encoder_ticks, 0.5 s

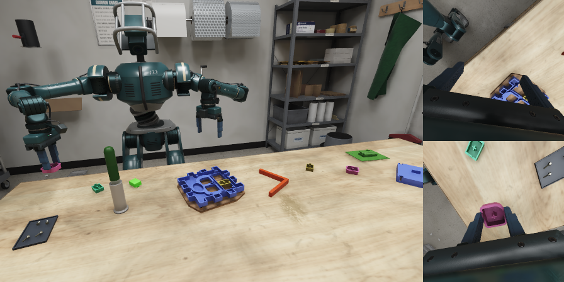R joints 82 57 -84 94 -94 89 -45, 487 -318 135, 0 0 -100, 99 -15 0, 42. L joints 54 65 -49 123 82 -104 -1, 371 290 157, 0 0 -100, 79 61 0, 110. Torso joints 355. Base. Camera 1288 108 466, -92 19 -35, 21 98 -2
2983,2699,1090,3113,976,3063,1531,42,2659,2793,1492,3446,2978,865,2035,110,355,0,0,2048

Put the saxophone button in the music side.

3091,2546,1109,3000,1026,3170,2026,32,2659,2793,1492,3446,2979,865,2035,110,355,0,0,2048
